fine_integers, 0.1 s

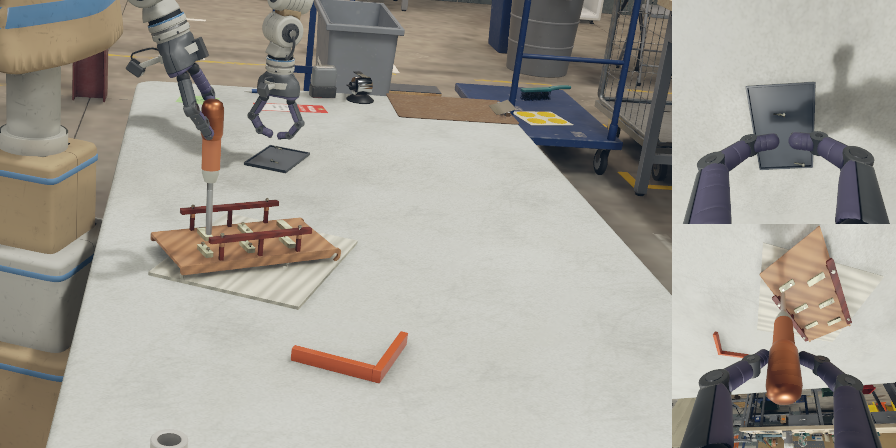R 441 -227 246, 44 7 -90, -13 99 2, 29, tips 0 -23 145, 0 22 145. L 361 368 52, 0 0 -100, -100 8 0, 9, tips 0 13 129, 0 -13 130. Base. Camera 1030 -1779 739, -22 91 -36, 96 27 9
44135,-22745,24630,-1763,26796,644,2885,0,-2319,14535,0,2226,14550,36140,36758,5240,-21327,22996,18,888,0,1296,12925,0,-1251,12956,0,0,0

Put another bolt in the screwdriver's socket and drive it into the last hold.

44113,-22733,24723,-1764,26788,641,1397,0,-14,13624,0,-904,13127,36210,36677,4979,-19218,24798,13,0,0,689,12586,0,-285,12448,-7,13,1
